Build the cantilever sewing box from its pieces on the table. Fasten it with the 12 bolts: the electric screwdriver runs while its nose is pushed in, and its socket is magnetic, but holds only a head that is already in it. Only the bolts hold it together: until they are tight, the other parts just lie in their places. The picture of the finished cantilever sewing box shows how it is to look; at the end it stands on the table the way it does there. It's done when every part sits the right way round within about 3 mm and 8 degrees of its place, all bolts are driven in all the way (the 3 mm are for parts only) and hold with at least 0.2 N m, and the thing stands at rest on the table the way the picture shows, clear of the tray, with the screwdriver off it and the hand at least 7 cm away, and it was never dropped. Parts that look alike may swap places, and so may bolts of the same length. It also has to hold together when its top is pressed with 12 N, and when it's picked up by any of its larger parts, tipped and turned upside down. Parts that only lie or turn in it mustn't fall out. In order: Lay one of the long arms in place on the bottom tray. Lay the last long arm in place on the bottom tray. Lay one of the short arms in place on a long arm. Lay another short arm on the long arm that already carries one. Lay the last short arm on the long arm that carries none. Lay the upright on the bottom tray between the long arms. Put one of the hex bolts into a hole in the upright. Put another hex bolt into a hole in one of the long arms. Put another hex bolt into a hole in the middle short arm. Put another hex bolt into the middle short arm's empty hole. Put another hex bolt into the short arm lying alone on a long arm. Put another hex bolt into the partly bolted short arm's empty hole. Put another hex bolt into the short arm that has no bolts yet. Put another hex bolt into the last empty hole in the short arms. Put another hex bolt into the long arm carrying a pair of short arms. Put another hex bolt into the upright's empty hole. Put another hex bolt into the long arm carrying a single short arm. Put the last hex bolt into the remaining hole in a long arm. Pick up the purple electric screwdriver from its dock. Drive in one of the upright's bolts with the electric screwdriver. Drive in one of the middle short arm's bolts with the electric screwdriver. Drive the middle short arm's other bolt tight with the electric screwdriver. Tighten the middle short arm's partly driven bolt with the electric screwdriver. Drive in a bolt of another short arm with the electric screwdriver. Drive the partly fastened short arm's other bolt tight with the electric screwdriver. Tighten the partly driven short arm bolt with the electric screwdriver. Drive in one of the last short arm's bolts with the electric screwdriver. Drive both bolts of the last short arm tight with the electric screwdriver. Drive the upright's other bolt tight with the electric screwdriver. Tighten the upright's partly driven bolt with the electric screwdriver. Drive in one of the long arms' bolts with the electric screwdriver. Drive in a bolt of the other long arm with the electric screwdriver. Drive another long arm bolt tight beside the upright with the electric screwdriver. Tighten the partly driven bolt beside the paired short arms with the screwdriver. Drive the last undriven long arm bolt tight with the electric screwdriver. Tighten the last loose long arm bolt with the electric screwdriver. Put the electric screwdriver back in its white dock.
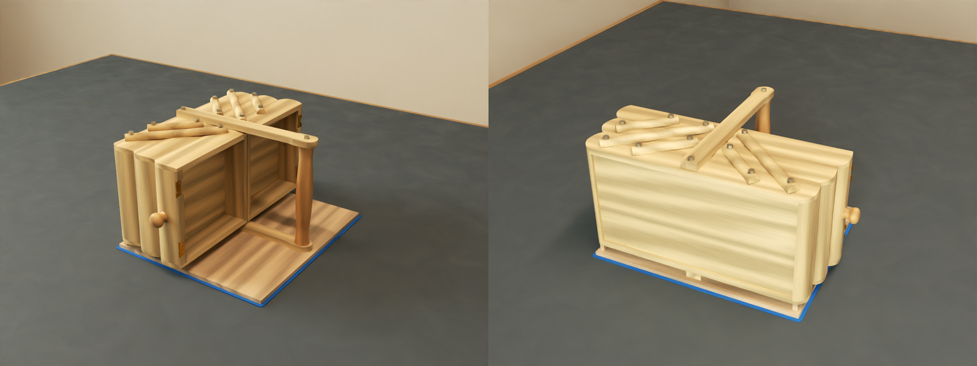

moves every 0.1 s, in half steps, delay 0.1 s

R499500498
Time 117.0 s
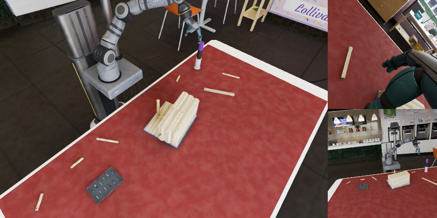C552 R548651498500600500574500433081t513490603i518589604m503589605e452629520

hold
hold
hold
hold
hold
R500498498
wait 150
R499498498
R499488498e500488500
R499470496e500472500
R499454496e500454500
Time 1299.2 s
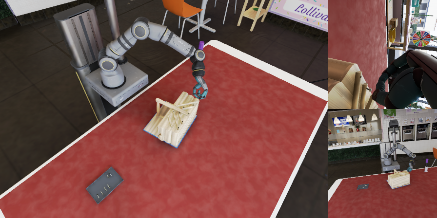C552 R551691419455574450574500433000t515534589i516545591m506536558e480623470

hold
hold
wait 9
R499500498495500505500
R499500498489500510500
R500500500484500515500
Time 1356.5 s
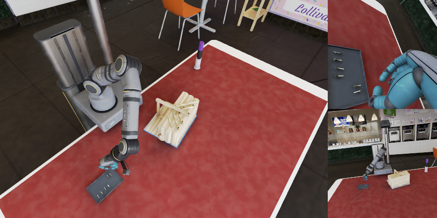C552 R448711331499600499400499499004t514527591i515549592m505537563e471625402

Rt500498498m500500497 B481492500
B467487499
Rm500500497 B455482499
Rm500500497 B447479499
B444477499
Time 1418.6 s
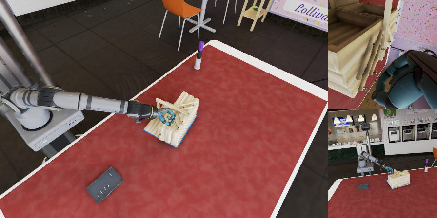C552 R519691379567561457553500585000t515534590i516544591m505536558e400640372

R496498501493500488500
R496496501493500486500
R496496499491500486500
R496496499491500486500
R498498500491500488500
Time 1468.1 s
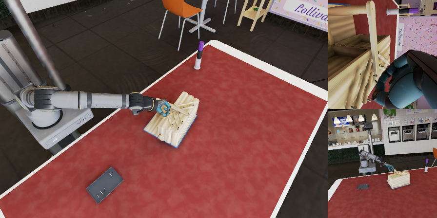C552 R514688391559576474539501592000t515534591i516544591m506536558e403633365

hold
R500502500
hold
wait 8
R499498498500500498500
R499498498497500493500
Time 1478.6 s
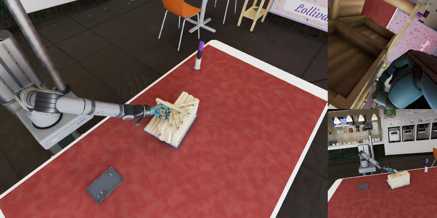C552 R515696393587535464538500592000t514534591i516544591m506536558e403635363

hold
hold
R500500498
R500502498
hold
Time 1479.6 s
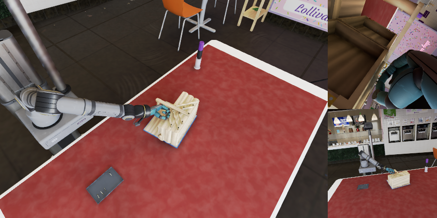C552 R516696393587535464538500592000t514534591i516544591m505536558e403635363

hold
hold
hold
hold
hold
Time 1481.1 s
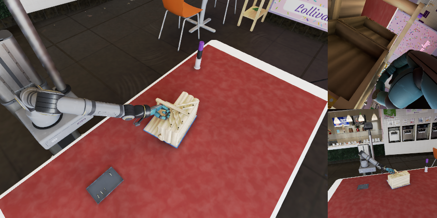C552 R516696393587535464538500592000t514534591i516544591m505536559e403635363

hold
hold
hold
hold
hold
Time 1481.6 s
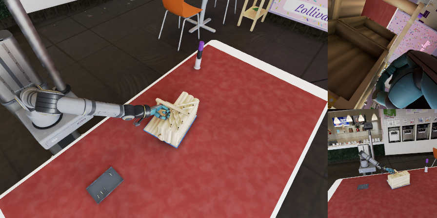C552 R516696393587535464538500592000t514534591i516544591m505536559e403635363

hold
hold
hold
hold
hold
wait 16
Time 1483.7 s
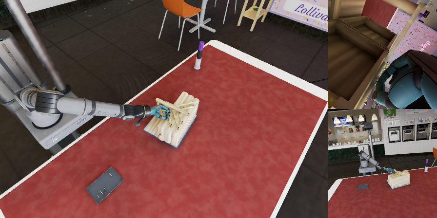C552 R516696393587535464538500592000t514534591i516544591m505536559e403635363

hold
hold
hold
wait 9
Rt501502499
Rt500501499
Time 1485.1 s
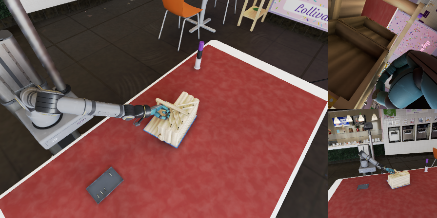C552 R516696393587535464538500592000t514534591i516544591m505536559e403635363

Rt500501500i500499500
Rt500499500i500501500
Rt500498500i500502500
Rt500497500i500503500
Rt500495500i499505500m500500501
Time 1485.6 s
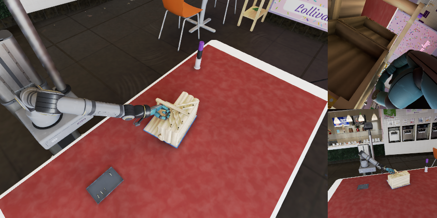C552 R516696393587535464538500592000t514533591i516545591m505536559e403635363

Rm500500503
Rt500497500i499504501
hold
Rm500500501
Rm500500501
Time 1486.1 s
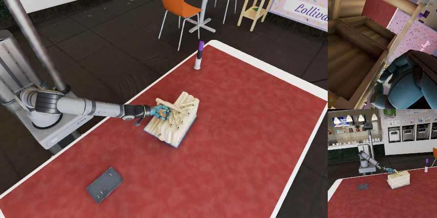C552 R516696393587535464538500592002t514529591i515550592m505536561e403635363

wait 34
R498498500
R489492502
R480482506
R473460508
R472442506501500502500
R468440486509500523500
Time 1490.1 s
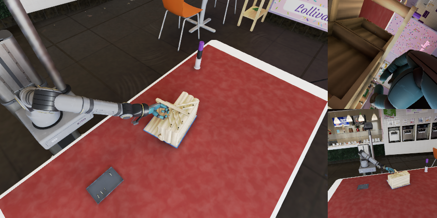C552 R513694394587535464538500592002t514528591i515551592m505536562e401632364

R462456460518500547500t500502500i500498500
R452480435526502566500t500502499i500498499
R445498419530506575500m500500498
R439514410533510578500t500502499i500498499e479522460
R436522405535512578500m500500497
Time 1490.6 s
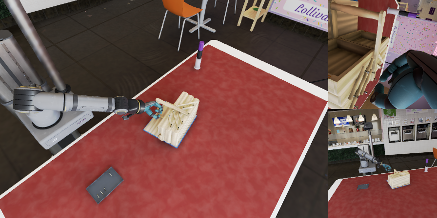C552 R503687385569566470539501592000t514530590i515549591m506536562e391627357

R432530404537514577500
R431538401536516572500m500500498
R431544399535518568500t500499501i500501501m500500503
R432548398533518561500
R432552396532518555500
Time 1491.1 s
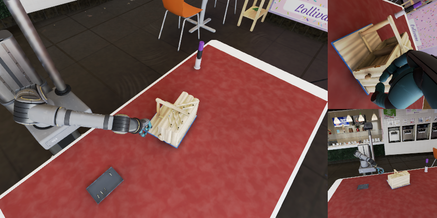C552 R487695364518598488549502587000t514531590i515548591m506536559e391634352

R432556398531518551500
R430558403527520541500
R429560409523520534500
R426564413513520522500
R428570415506520510500
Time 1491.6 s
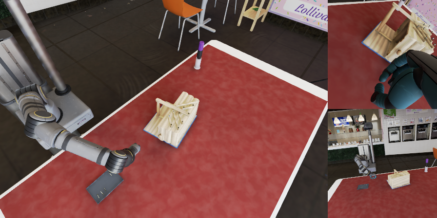C552 R470707343482598511561502580000t514531590i515549592m506536562e395649346

R429572417501520502500
R434570423500520500500
R445566436500516500500
R457562449500514502500
R471552466500510502500
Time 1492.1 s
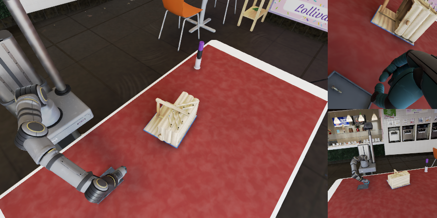C552 R455723325480596517572502570000t514530590i515549592m506536562e386655339

R482540481
R492526492498504500500
R497512497
hold
hold
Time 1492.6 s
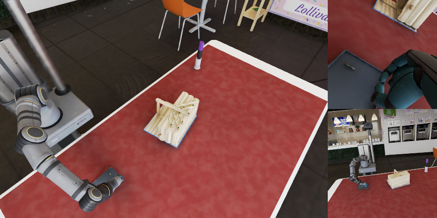C552 R451731321480596518575503566000t514530590i515549592m506536562e384659337

hold
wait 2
B500493500
B500480500
B500469500
B500468500
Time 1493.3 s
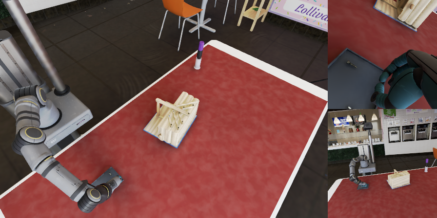C552 R449731319480596517575504566000t514530590i515549592m506536562e381659335

B500479500
hold
hold
hold
hold
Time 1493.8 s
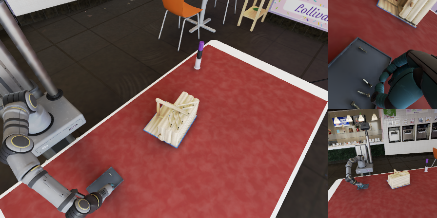C552 R443731312480596518575503566000t514530590i515549592m506536562e375659328

hold
hold
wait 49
R495500503500508500500
R490504506500518500500
R486504509500528500500
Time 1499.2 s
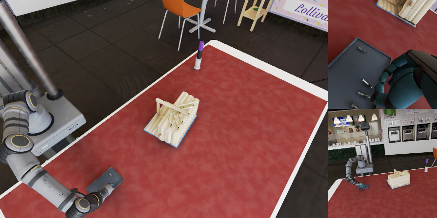C552 R443731312481596518577503564000t514530590i515549592m506536562e375659328

R485506511500532498500
R488512509500528498500
R490520506500520500500
R495518503
R500510502500504500500
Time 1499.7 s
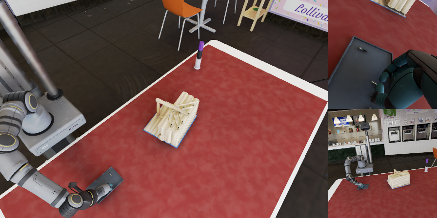C552 R440734314485597521588503547000t514530590i515549592m506536562e367653326

hold
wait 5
R498502500
hold
hold
R500502500
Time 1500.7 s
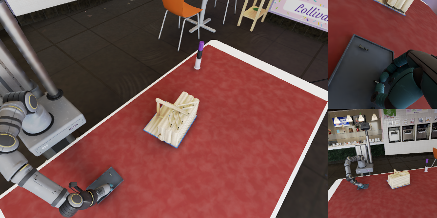C552 R440735314486597522589503546000t514530590i515549592m506536562e366653326

hold
R500502500
R500502500i500499500
R500504500t500505500i500495500
hold
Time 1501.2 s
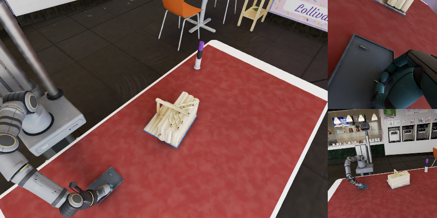C552 R440736314486597522589503546000t515531590i515549592m506536562e366653326

Ri501495500
Rt500499500i500499500
Rt500500499i500499499m500500499
Rm500500498
Rt500501499i500499499
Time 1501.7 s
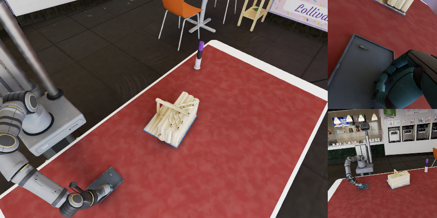C552 R440736314486597522589503546000t515533590i516545592m506536562e367653326

Rm500500498
Rt500501500m500500498
Ri500499500
R498504500
Rm500500499
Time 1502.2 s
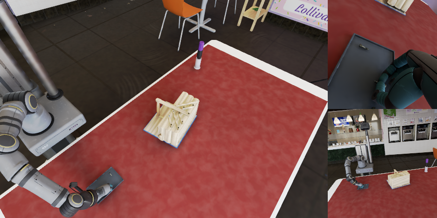C552 R440736314486597522589503546000t515533590i516545591m506536559e367653326

hold
hold
hold
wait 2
Re513492505
hold
